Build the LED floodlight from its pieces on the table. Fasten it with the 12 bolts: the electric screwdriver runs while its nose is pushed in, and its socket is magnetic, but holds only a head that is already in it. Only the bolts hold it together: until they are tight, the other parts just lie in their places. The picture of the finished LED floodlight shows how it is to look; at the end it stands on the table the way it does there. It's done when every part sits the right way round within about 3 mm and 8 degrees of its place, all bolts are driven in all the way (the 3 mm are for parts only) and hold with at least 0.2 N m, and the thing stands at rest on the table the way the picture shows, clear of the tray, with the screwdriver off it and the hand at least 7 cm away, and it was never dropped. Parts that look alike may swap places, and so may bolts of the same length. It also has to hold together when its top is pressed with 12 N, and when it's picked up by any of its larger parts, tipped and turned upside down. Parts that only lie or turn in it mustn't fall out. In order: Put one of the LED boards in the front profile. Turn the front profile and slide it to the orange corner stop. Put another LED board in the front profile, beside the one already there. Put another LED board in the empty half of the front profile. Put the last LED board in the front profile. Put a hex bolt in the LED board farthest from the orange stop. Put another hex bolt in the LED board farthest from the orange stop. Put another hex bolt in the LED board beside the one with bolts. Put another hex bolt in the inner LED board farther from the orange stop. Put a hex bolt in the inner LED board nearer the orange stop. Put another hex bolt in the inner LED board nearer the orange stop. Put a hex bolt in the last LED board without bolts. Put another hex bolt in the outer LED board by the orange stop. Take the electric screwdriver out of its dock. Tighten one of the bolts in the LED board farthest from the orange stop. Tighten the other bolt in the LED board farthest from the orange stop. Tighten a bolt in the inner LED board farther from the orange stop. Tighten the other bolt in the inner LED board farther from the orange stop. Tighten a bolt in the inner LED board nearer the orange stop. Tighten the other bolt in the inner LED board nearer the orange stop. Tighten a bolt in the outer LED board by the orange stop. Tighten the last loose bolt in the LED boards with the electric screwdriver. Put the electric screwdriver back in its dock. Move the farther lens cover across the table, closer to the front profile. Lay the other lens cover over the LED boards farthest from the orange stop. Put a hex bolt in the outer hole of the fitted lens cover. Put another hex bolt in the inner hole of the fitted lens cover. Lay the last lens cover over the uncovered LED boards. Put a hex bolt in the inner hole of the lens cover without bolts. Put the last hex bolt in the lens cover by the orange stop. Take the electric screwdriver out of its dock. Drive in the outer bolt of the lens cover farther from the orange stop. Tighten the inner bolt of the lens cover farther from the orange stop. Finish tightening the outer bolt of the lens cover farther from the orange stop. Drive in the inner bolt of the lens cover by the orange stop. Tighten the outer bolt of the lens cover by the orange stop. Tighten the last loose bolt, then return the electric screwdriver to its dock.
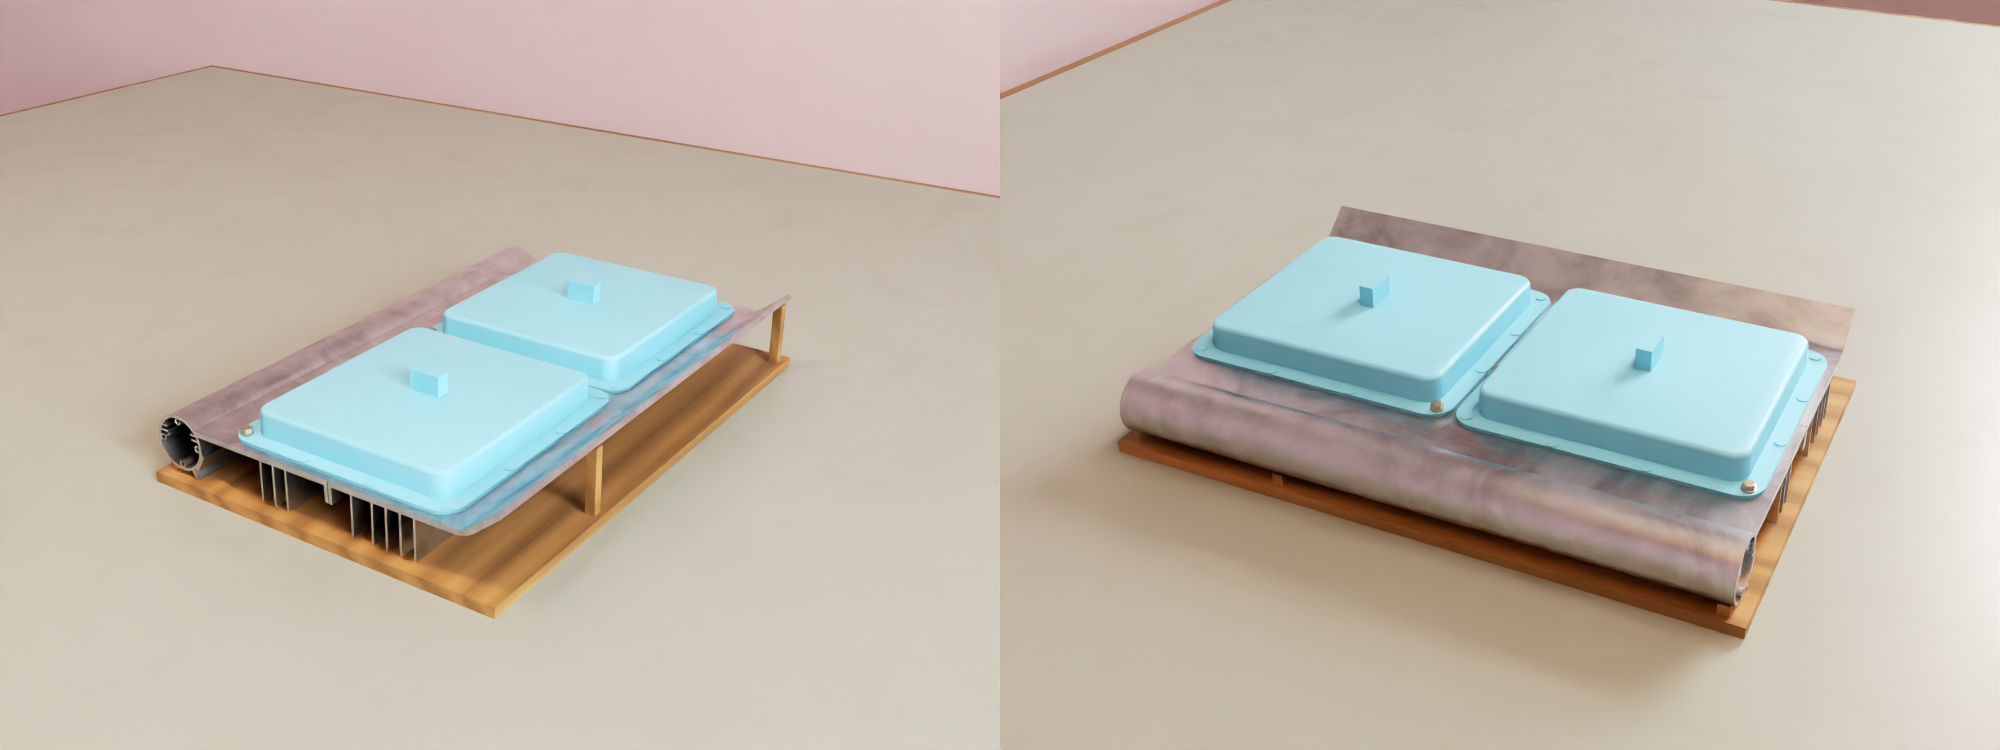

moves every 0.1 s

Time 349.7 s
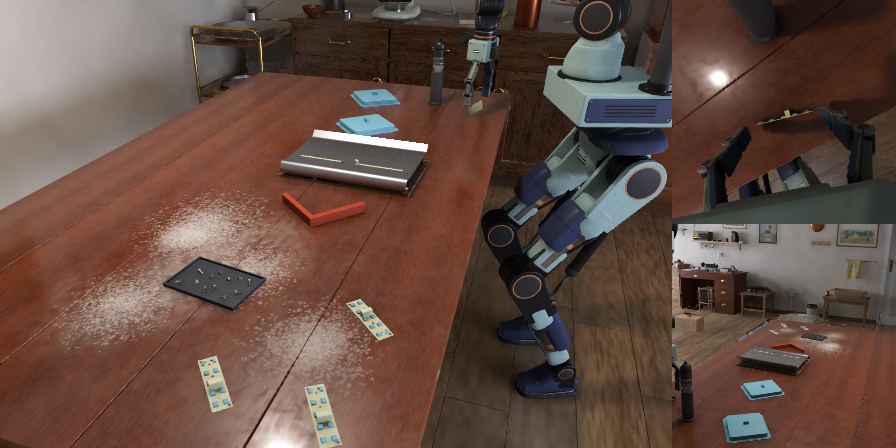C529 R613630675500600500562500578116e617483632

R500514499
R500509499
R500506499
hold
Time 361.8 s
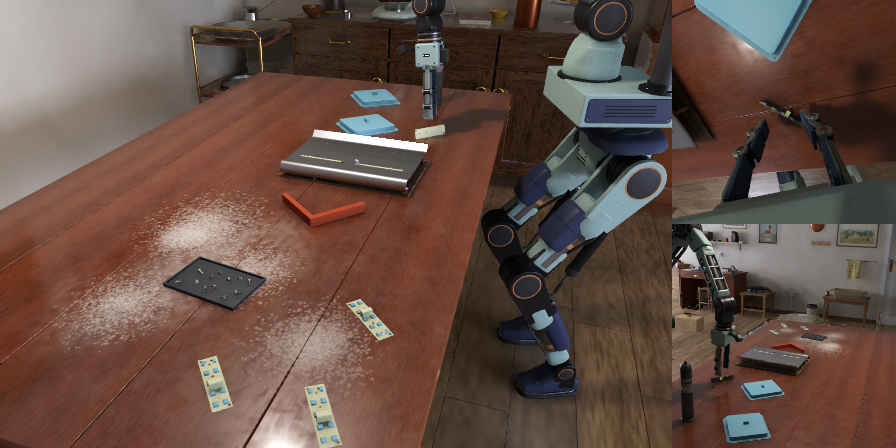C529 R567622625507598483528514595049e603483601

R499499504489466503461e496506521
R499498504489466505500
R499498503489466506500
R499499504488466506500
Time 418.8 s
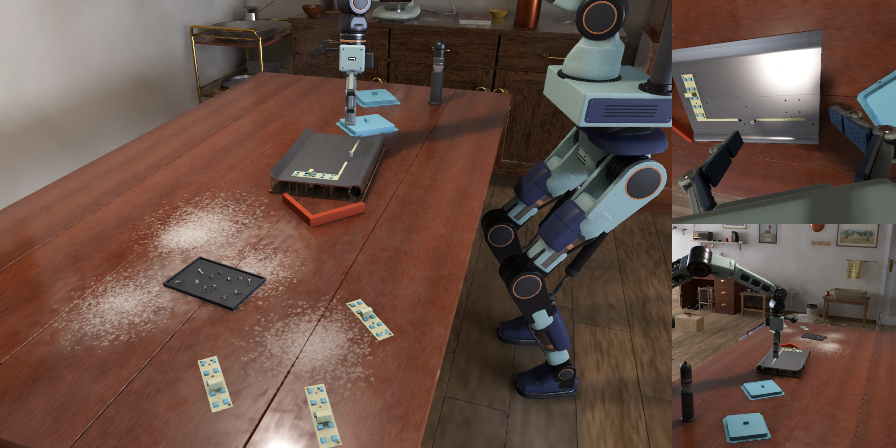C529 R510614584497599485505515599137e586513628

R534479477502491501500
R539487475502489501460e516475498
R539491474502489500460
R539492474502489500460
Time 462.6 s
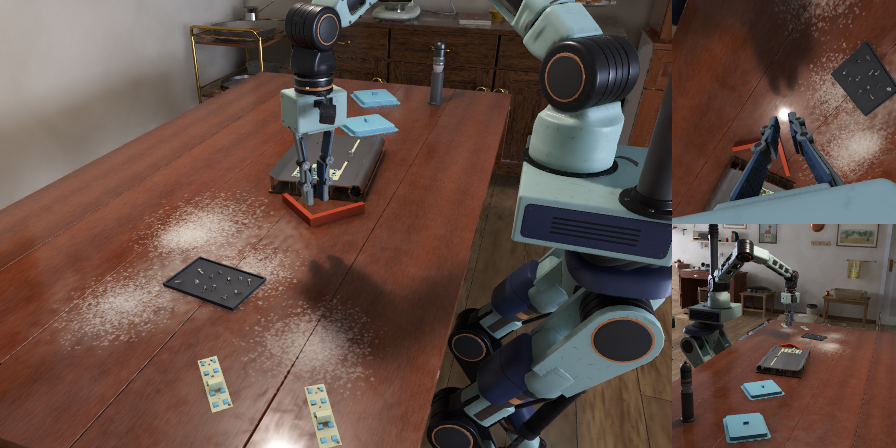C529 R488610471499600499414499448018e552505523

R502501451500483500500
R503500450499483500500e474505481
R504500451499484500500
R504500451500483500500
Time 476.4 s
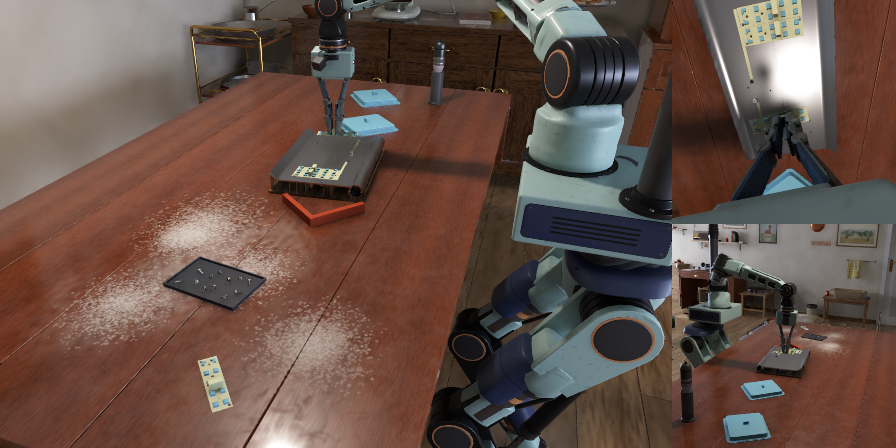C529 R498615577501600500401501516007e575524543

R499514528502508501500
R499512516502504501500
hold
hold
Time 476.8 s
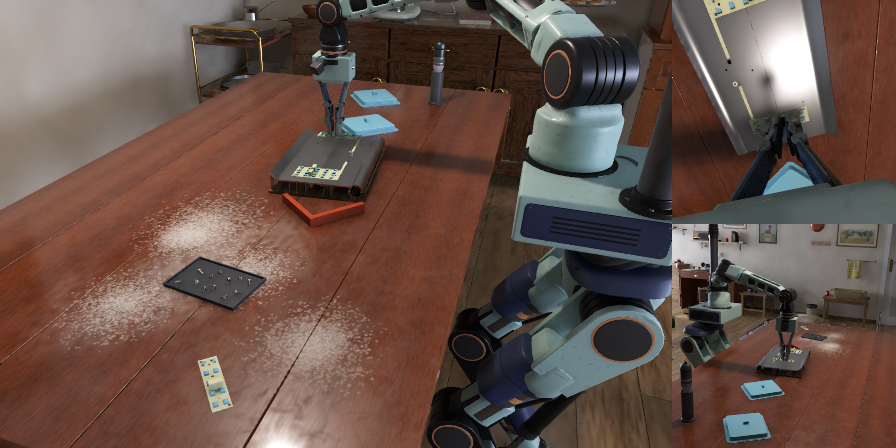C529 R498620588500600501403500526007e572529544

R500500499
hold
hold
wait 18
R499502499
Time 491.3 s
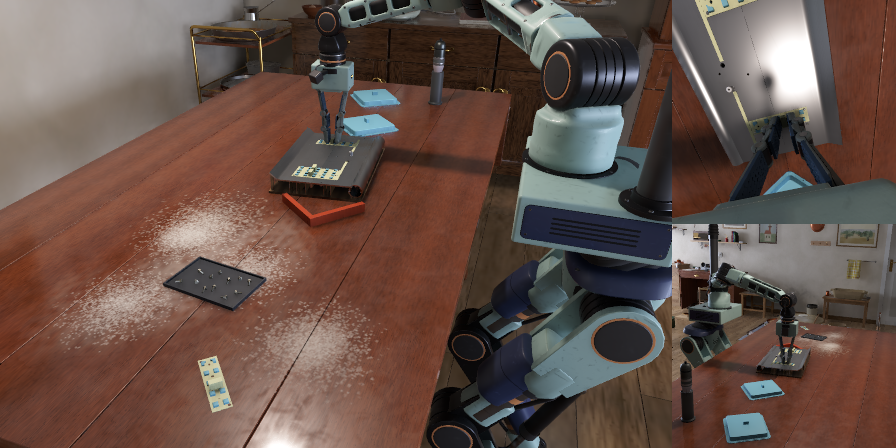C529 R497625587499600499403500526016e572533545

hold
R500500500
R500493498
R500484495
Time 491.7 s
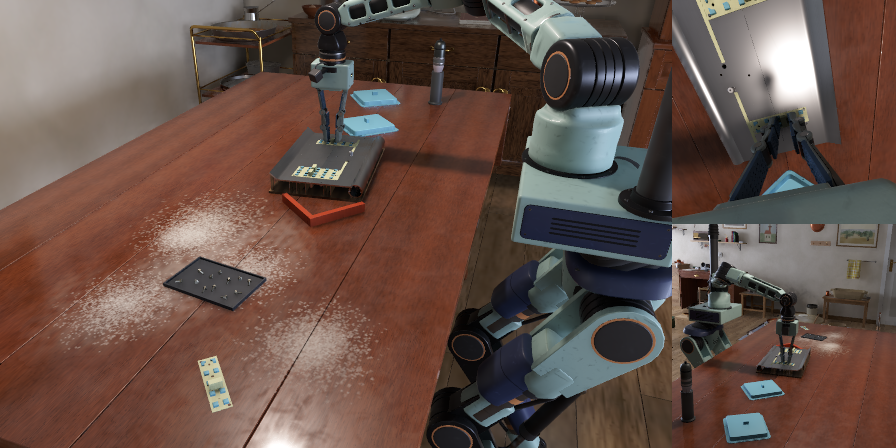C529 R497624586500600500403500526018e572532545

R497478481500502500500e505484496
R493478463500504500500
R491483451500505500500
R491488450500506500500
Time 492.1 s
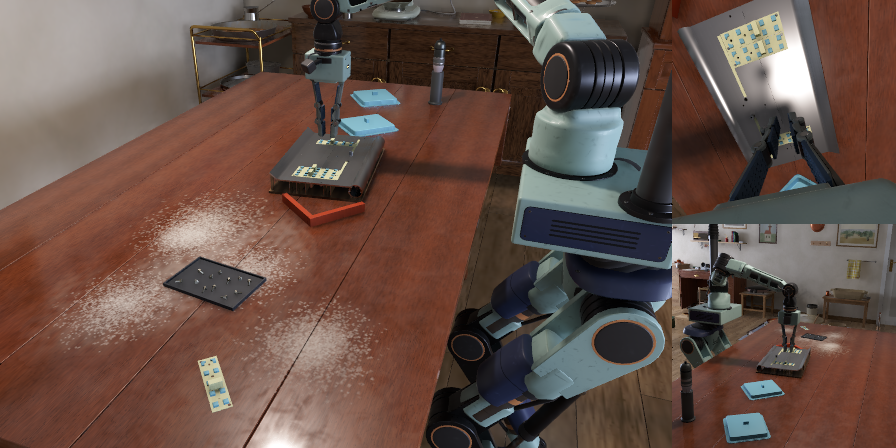C529 R494615570499600501405499532018e574522542

R491492450499507499500e498481491
R491493449499507499500
R491494449499507500500
R490494449499507500500e492486489
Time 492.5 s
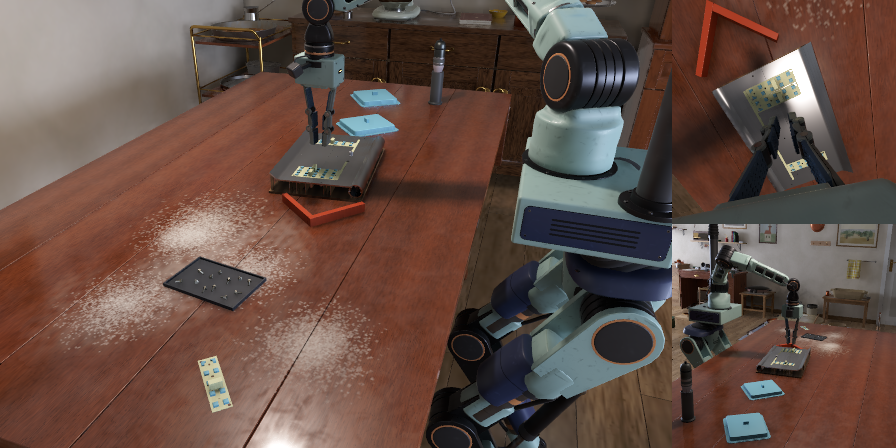C529 R490613550499600501408499540018e572513537

R490496450499507500500
R490497448499506500500
R492497449499506500500e486488487
R492497448499507499500
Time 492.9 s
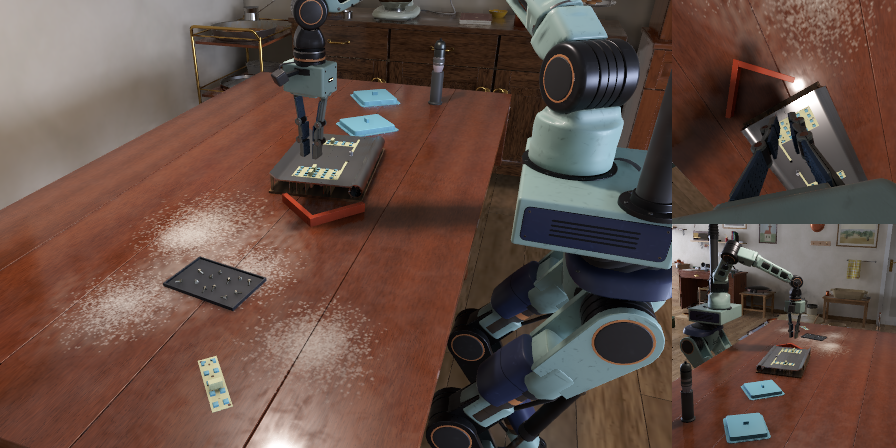C529 R484611526499600500414499550018e567507532

R491497449499507500500
R490497450499506500500e482492485
R491497449499506500500
R491499449500507500500e480494483
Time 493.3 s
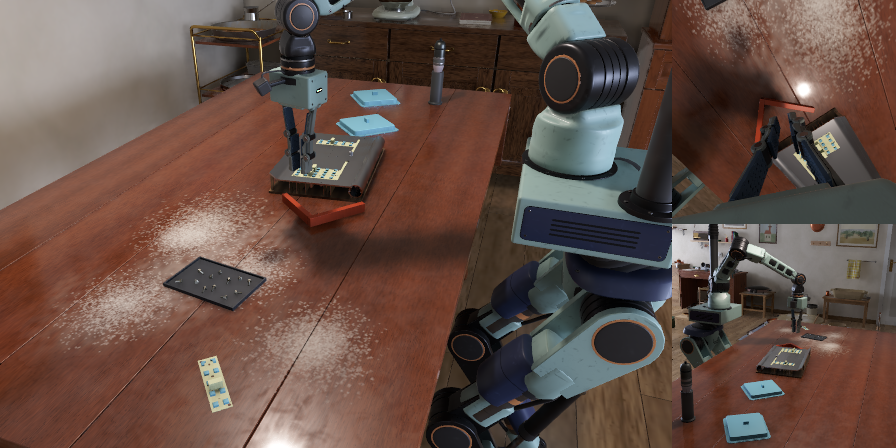C529 R479610503499600500419499559018e558502524

R493499448500507500500
R494499448499507500500
R493500449499506500500
R491500450499506500500e476500478
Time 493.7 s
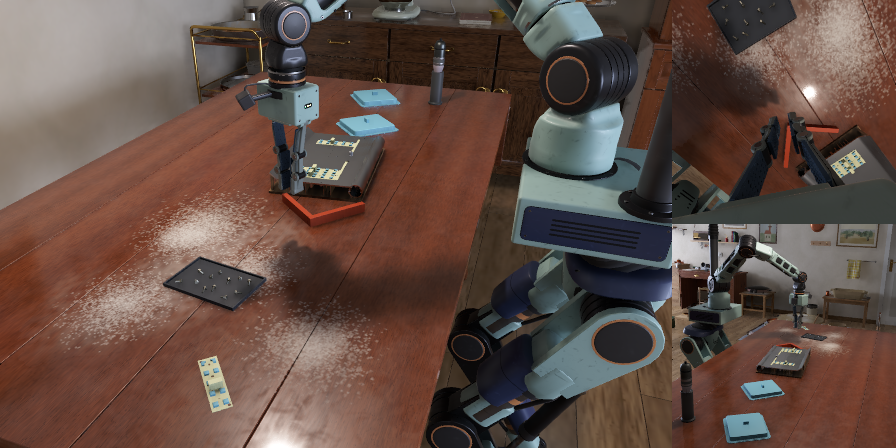C529 R476610483499600500425499566018e549500515

R491501448500507500500
R492502449500507500500
R491502449499507500500e476504476
R490501450499507500500
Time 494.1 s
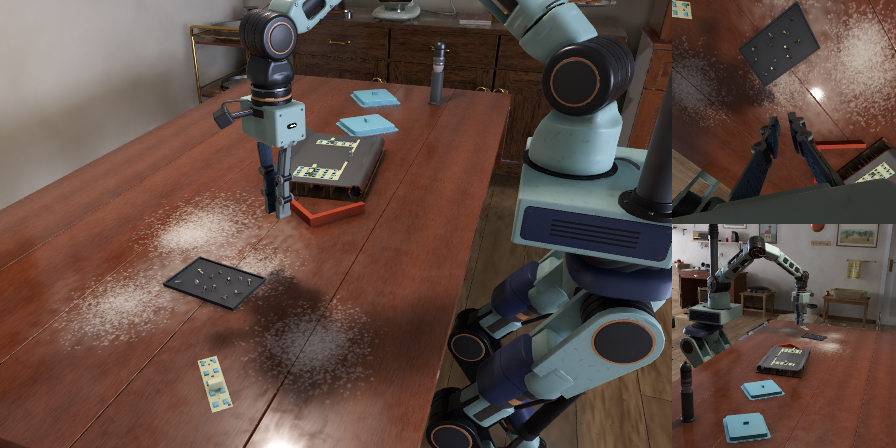C529 R471610458499600500434500575018e537500504

R489501448499506500500
R490502446500506500500e477508468
R490503445500507500500
R491503446500507501500
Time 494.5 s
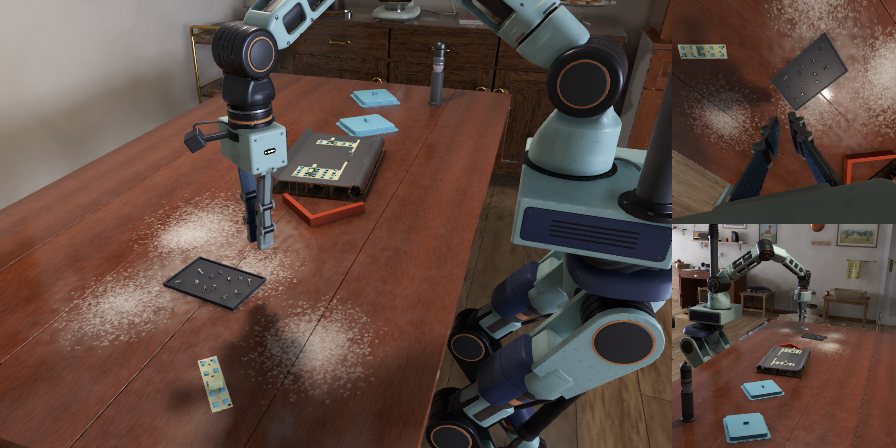C529 R466611435500600500442500581018e526504490

R491503447499507501500e481511466
R491504449499507501500
R492505449500507500500
R493505448500507500500
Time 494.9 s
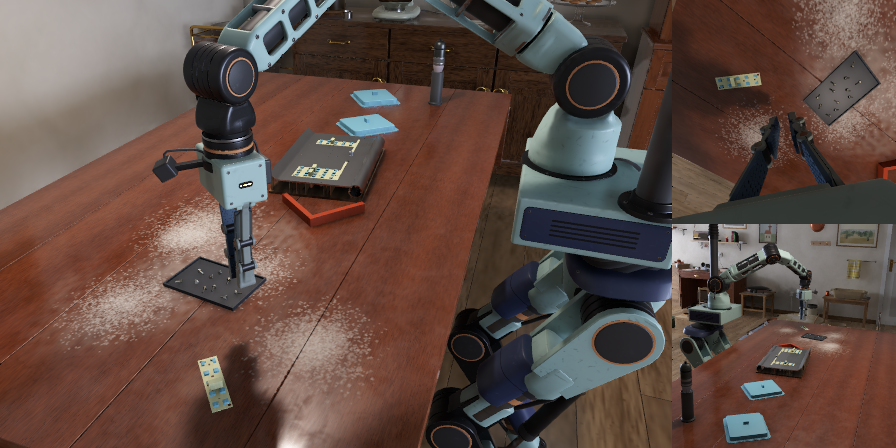C529 R461613412500600500451500587018e518509474

R493506449499507501500e487517463
R492508451499507501500
R492511454500506501500
R492514457500506501500
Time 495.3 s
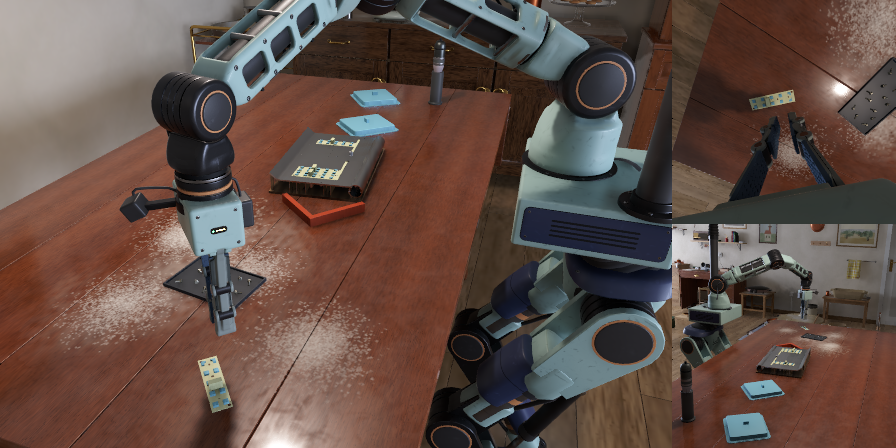C529 R457617391500600500460500592018e512518457

R494516467499505501500
R497516481499503501500
R499510492
hold
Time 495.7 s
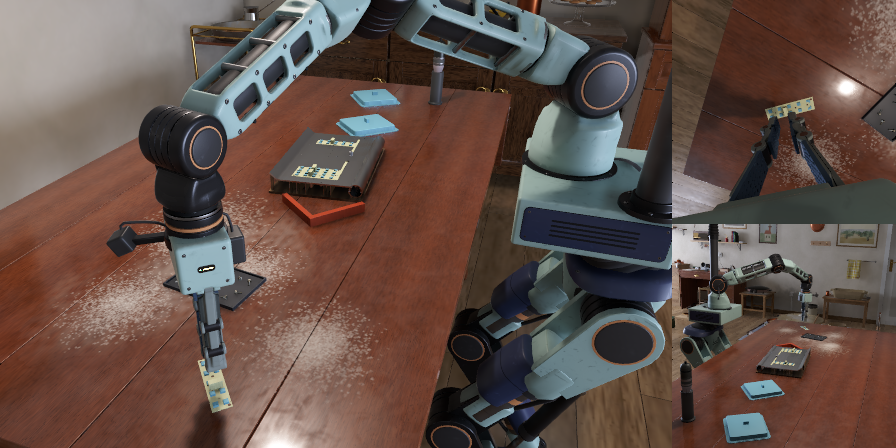C529 R456622384499600499464500593018e510524447

R499500500500500500500
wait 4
R500500500
hold
hold
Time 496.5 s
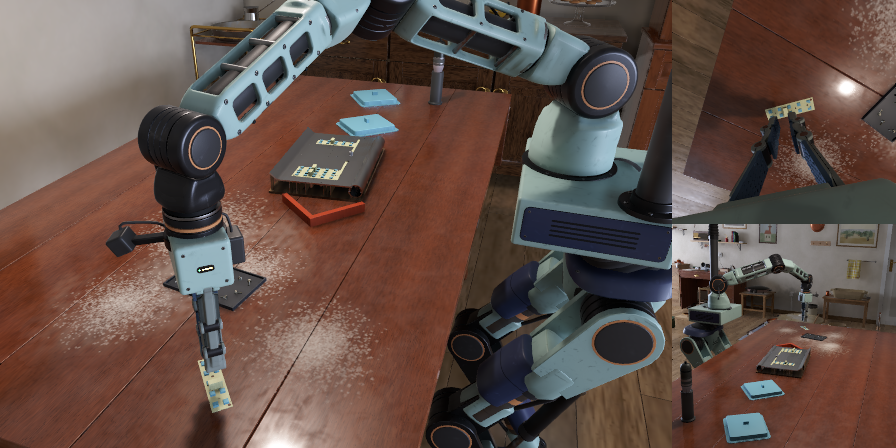C529 R456622384499600499464500593018e510524447

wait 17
R500503500
R499509501
R499516502e496511501
R498519502
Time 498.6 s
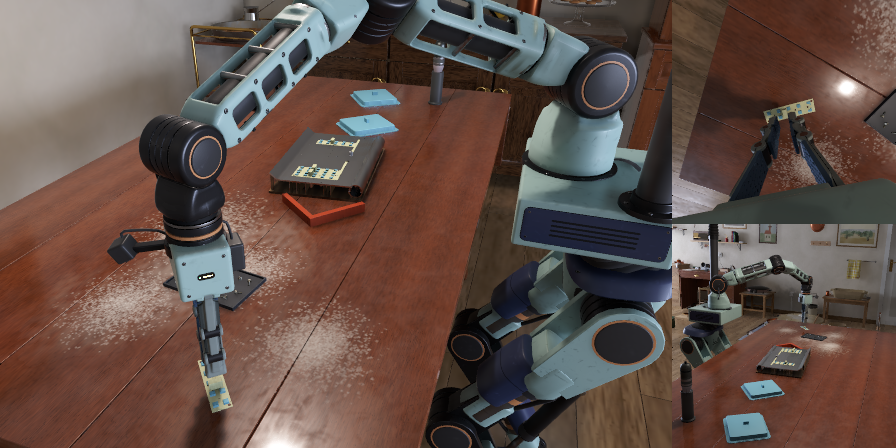C529 R455626384499600499464500593018e510527447

R499519502501500499500
R499514500
R500511499500500500500
R500506500
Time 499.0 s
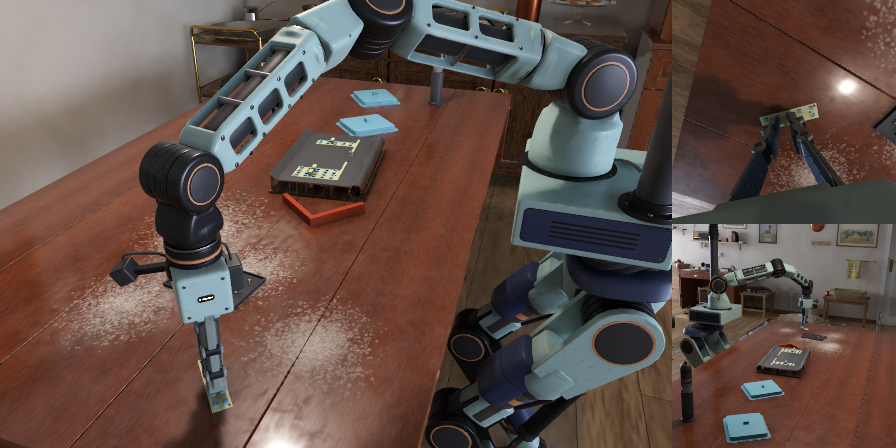C529 R455633384500600500464500593018e508531446

R500504500
R500502500
hold
hold
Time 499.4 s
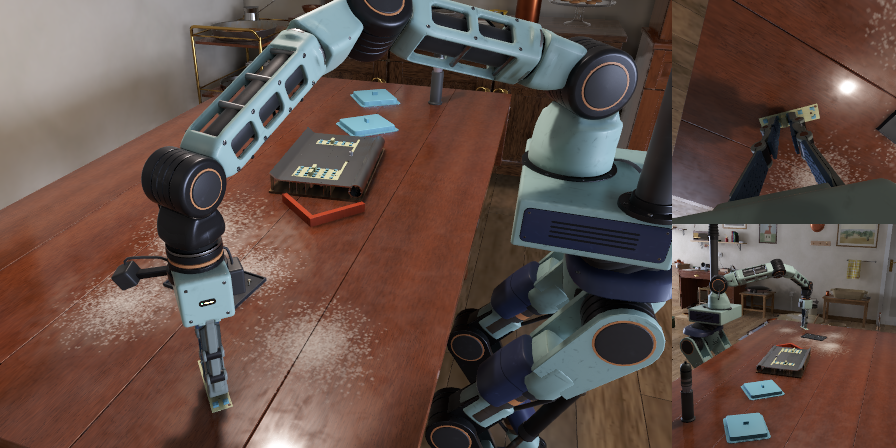C529 R455634384500600500464500593018e508531446

hold
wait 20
R500500500500500500482
hold
hold
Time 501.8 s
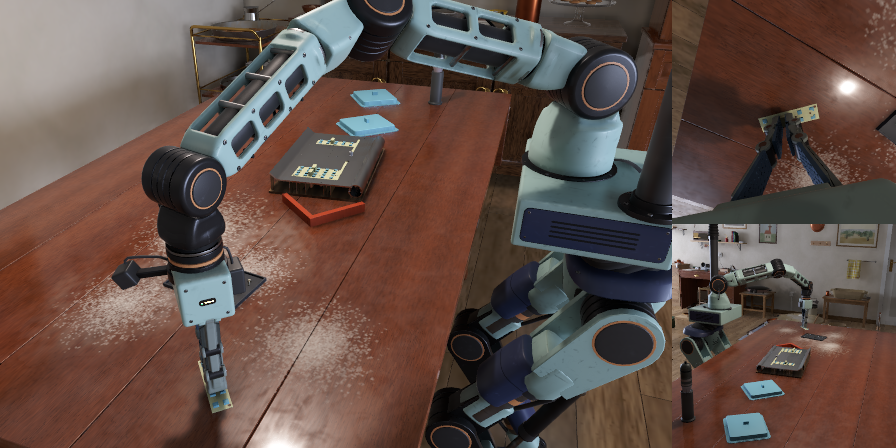C529 R455634384500600500464500593007e508531446

hold
hold
hold
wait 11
R500498501
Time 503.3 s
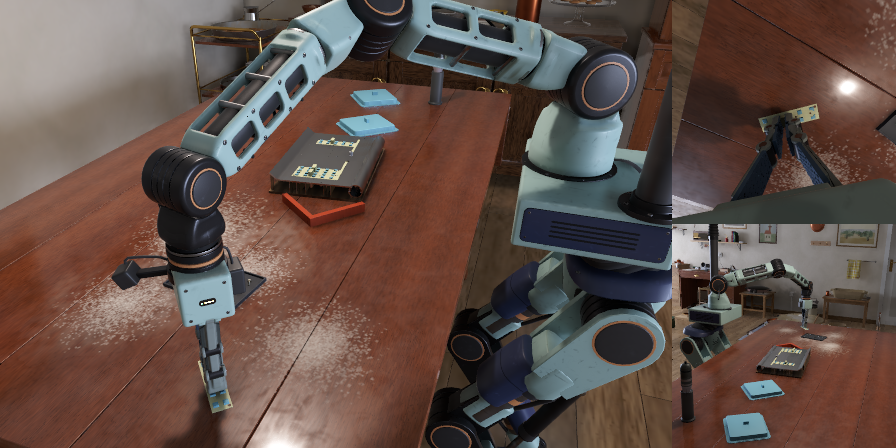C529 R455634384500600500464500593007e508531446

R500490504
R501482511500501500500
R504479526500506500500
R507481540500511500500e505472536
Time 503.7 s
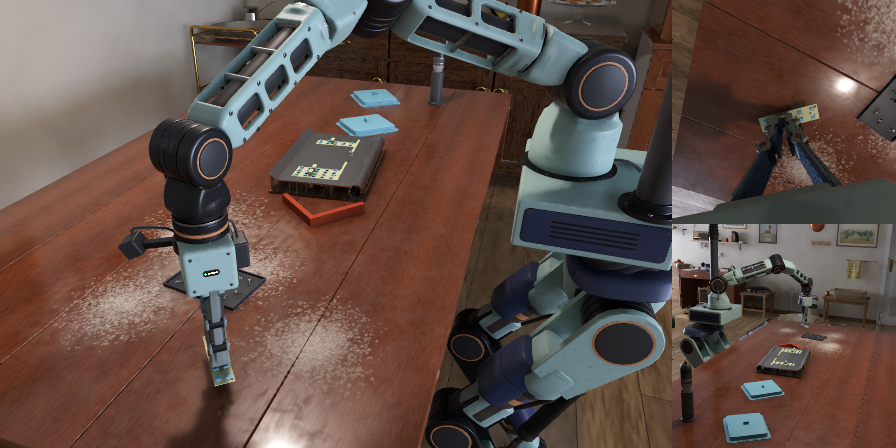C529 R456627392499600500469500595007e510525451

R507483549500514499500
R508486551500515499500
R509490551501515499500
R510492549501514499500
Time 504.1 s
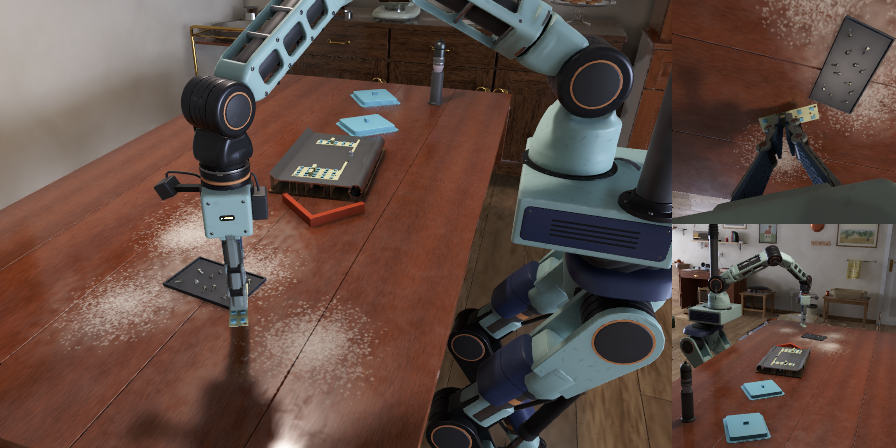C529 R461621414499600500491500600007e515512468

R510492550500514499500e515480533
R510492550500515499500
R509493550500515499500
R509494549501515499500e519485526
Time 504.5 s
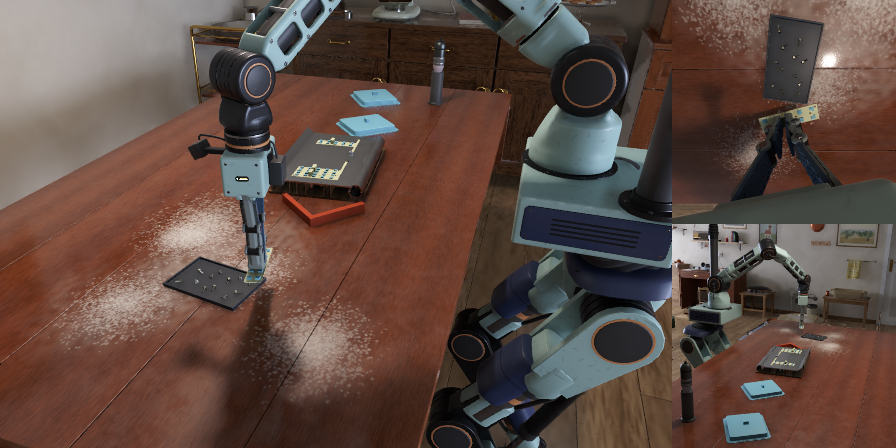C529 R466618436500600500513500599007e524503481

R509494549501515499500
R508495549500514500500
R508495550500515500500
R509495550501515499500e520489521
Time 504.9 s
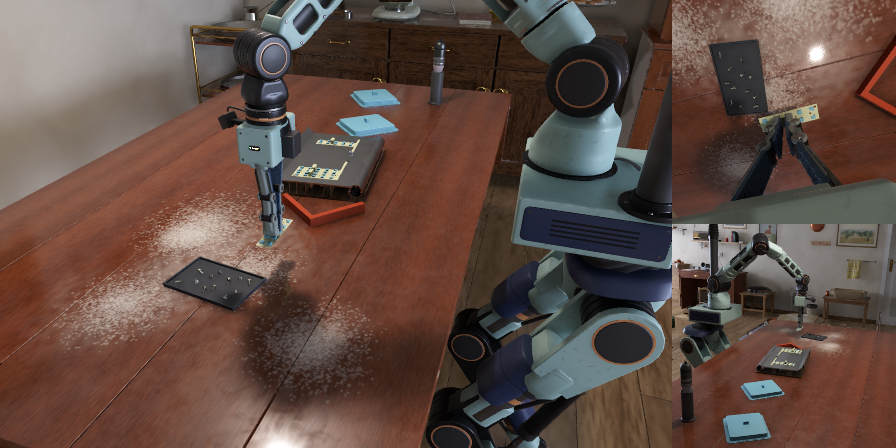C529 R470616457499600500535500594007e533496491

R509495550501515499500
R509495550501515499500
R509497548500514500500
R509498548500514500500e518495517
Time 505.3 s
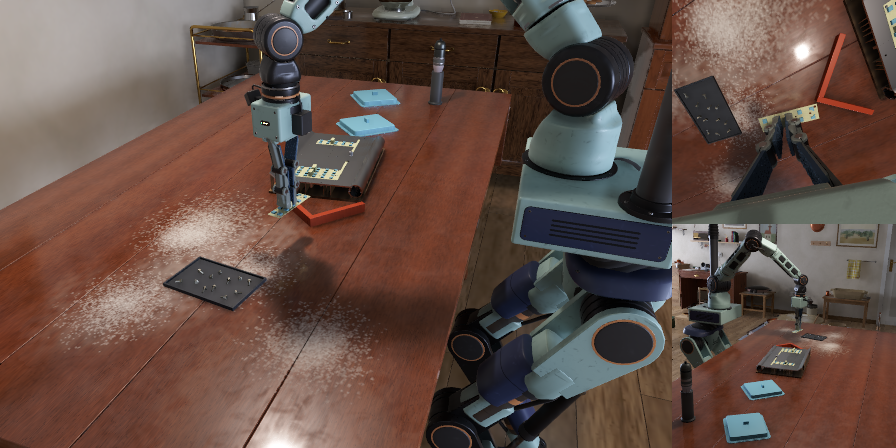C529 R475614479500600500555500583007e542492499

R509498549501515500500
R509497551501516500500
R509497550501515500500e516498516
R508497550501515499500
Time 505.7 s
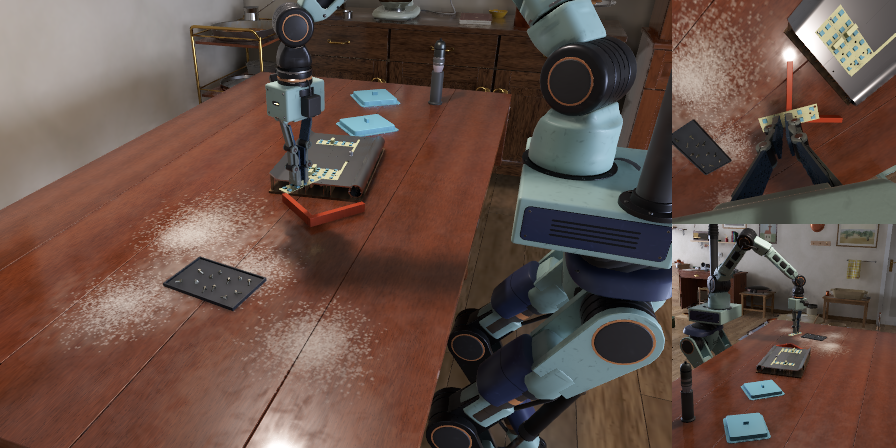C529 R480613501500600501573499568007e550491506

R508498551500515499500
R507499550500515500500
R508499550501515501500
R509499550501515500500
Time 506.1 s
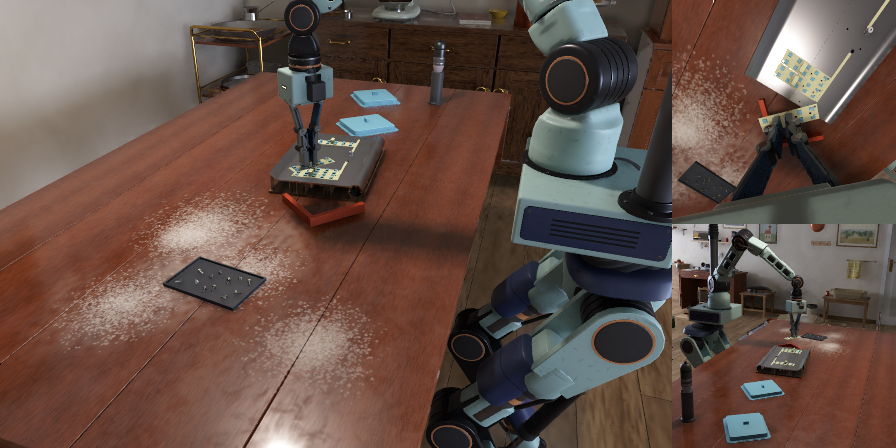C529 R484612523500600501587499550007e555492511

R510499550501515500500e510507516
R511500551501515500500
R511501551501515500500
R510501551500516500500
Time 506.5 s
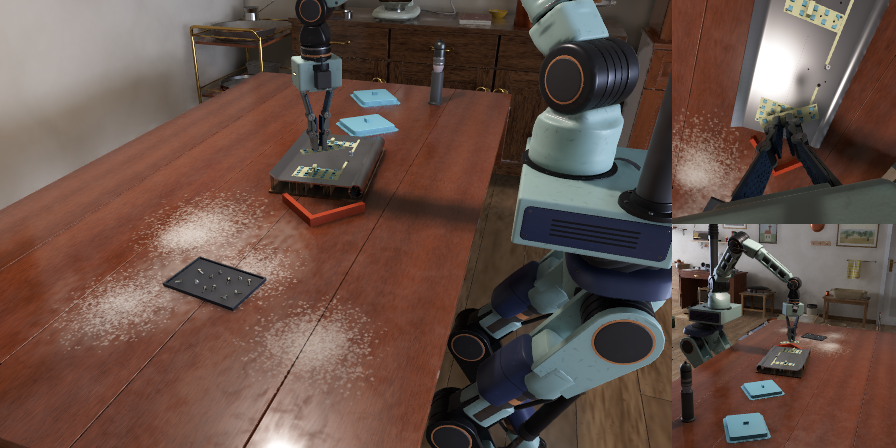C529 R490612545501600501596499528007e559495518

R510501549500515500500
R509501549501515500500
R507502549501516500500e502517517
R506504551501516500500
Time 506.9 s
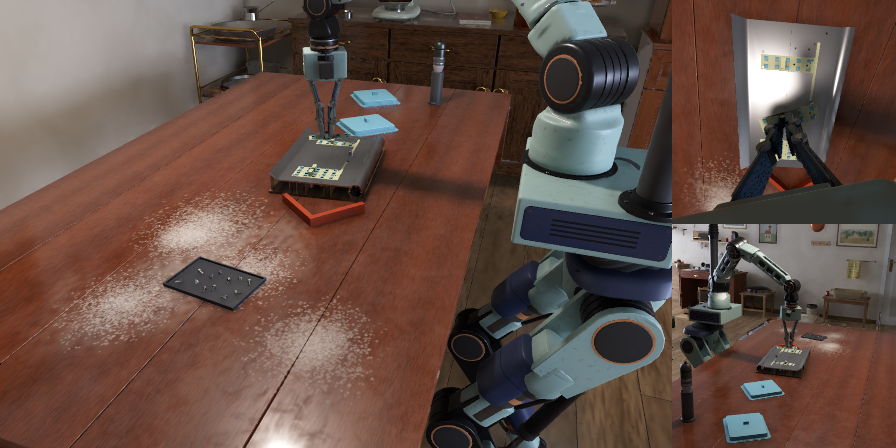C529 R494613566501600500600499505007e560502525

R508506552501516500500
R509506550501516501500
R509508546501515501500
R508511540501513500500
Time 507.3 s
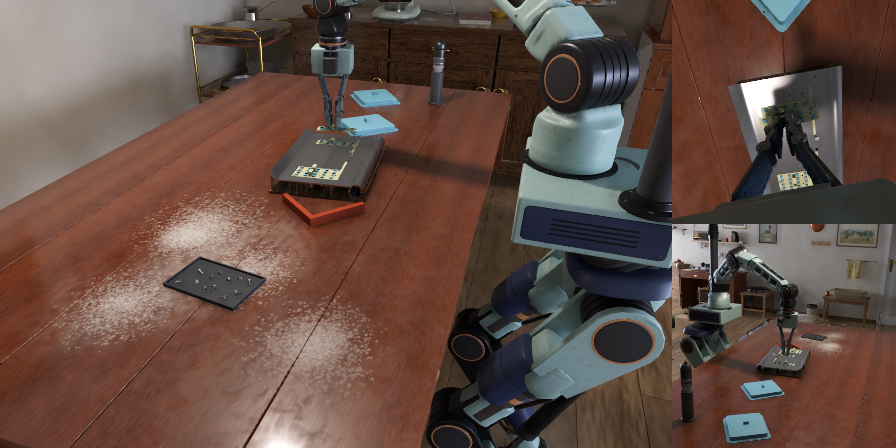C529 R499616587501600500598500481007e559512532

R506514529501509500500
R503514517501505500500
R502508507
R500502501
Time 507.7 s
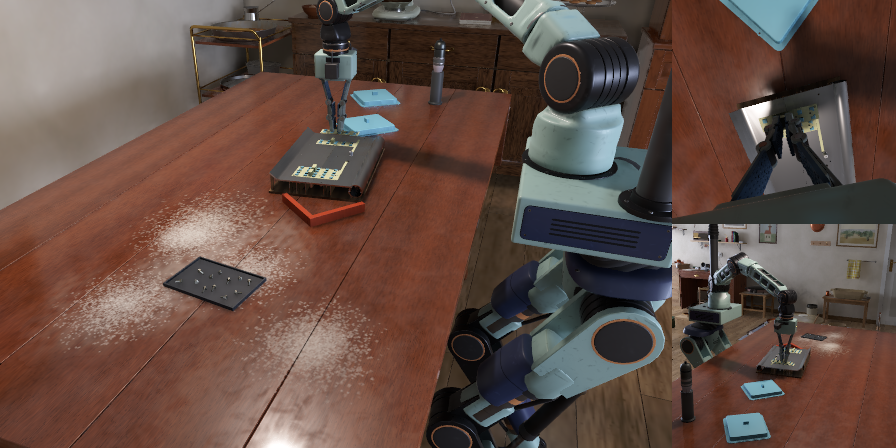C529 R500620594501600501597499475007e558520535

R500500500501500500500
hold
hold
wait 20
R498503498499500500500
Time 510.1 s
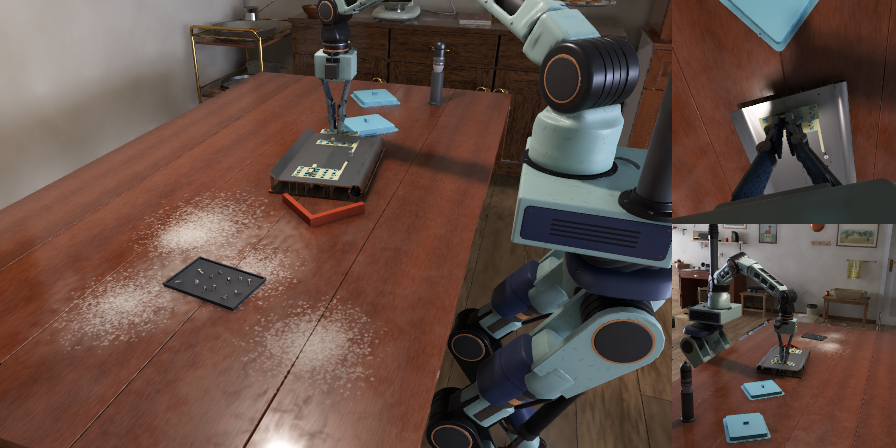C529 R500620594501600501597500475007e558520535

R497507497499500501500
R497509498
R499507499
R500504500
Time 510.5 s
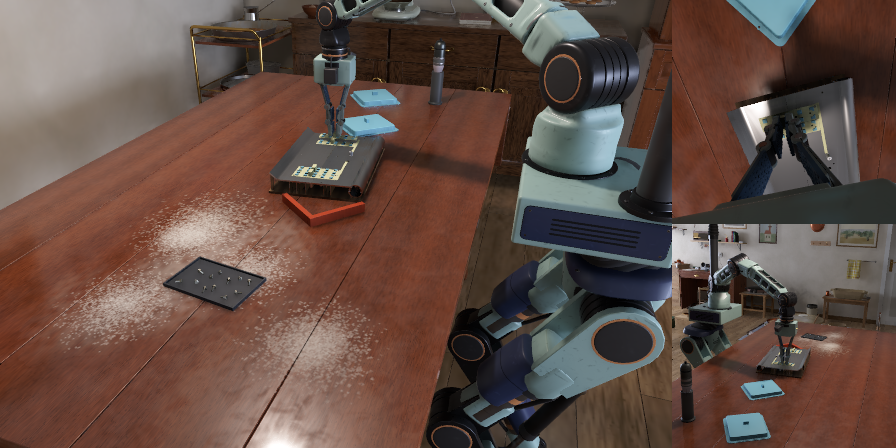C529 R499624593500600500597500475007e557521536

R500502500
R500501501
hold
hold
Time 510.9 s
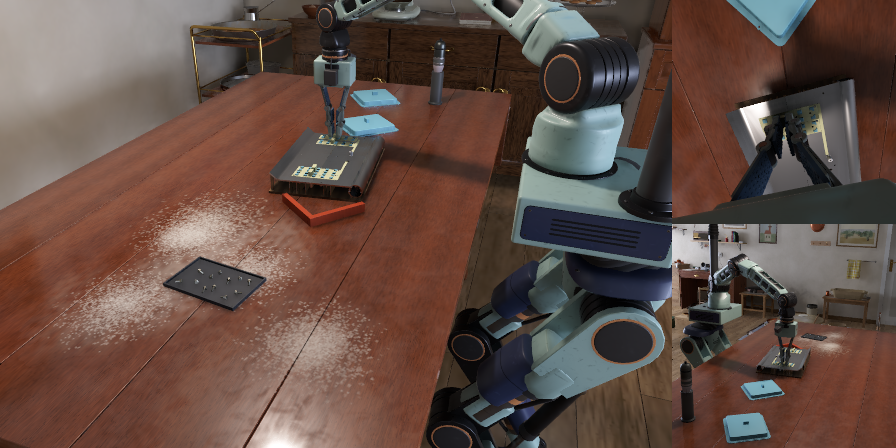C529 R499624593500600500597500475007e557522536

hold
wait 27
R500502499e503503502
R500503500
R500504500
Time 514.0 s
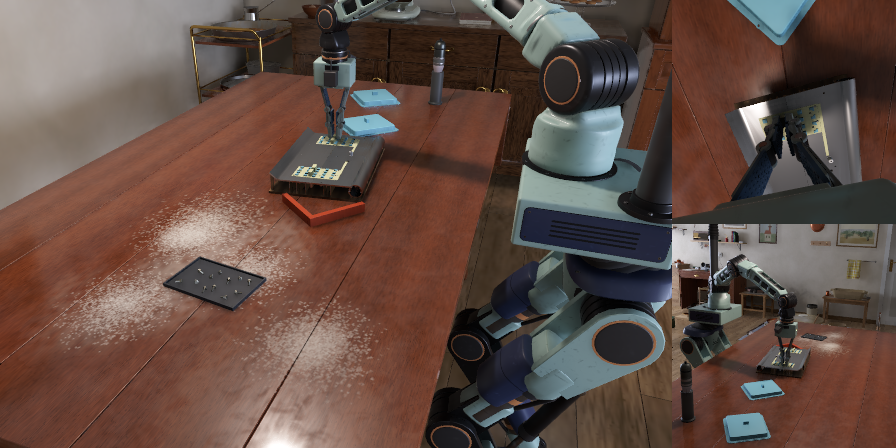C529 R499625593500600500597500475007e558522536

R500503500
hold
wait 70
R500502500500500500515
R500502500500500500511
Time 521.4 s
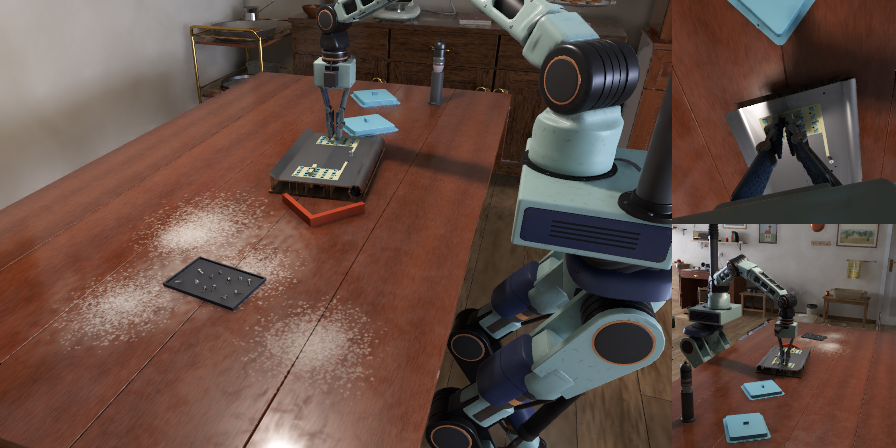C529 R499625593500600500597500475009e558523536

hold
hold
R500496500
R500487499
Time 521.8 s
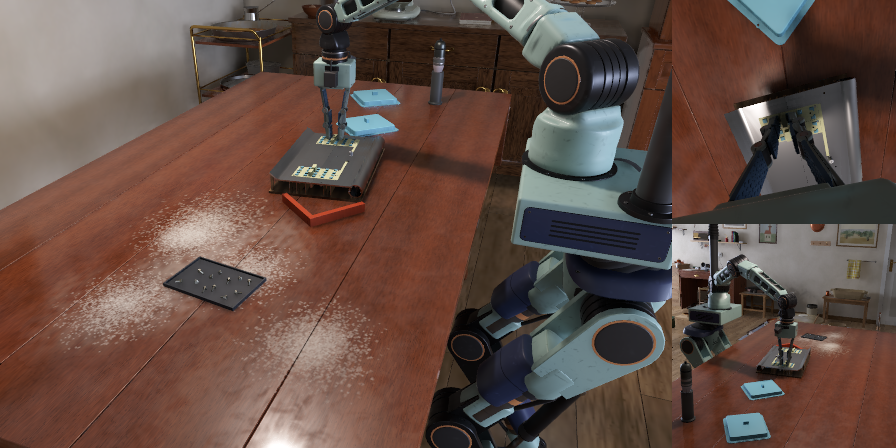C529 R499625593500600500597500475018e558522536

R496479490500497500500
R490476474500492500500
R485479461500488500500
R484484456500485500500
